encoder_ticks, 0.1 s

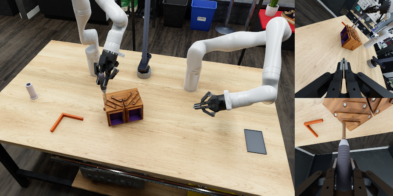R joints 26 12 -35 113 58 58 74, 447 -103 297, 65 -14 -75, 23 97 1, 29. L joints -73 58 -54 98 -13 72 80, 420 376 203, 1 -90 -44, -76 -29 58, 2. Camera 1250 296 1046, -69 -15 -70, -22 98 1
2342,2185,1654,3338,2708,2705,2890,29,1215,2709,1429,3161,1902,2872,2953,2

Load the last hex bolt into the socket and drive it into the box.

2343,2190,1656,3348,2716,2694,2874,0,1197,2779,1370,3221,1906,2813,3089,0
